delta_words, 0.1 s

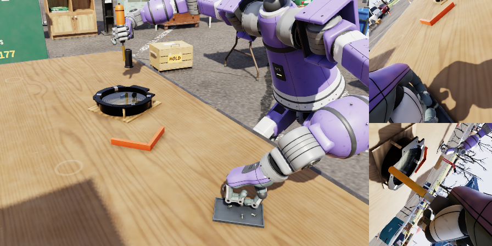R -313 310 1385, -80 14 -59, 60 10 -79, 0, tips 36 65 102, 20 35 72, 5 34 72, -9 29 69. L 148 526 608, 0 100 -1, 90 0 -44, 0, tips 18 -36 107, 19 -58 108, 7 -43 75, -10 -40 66. Base. Camera 531, 1 45 89, 100 -2 0

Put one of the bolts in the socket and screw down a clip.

R right 1 up 1 tipaway 0t498510494i499509484m500507480r499510479 L right 1 down 6 away 2 cw 1t500500500i499500500m500500500r500500500
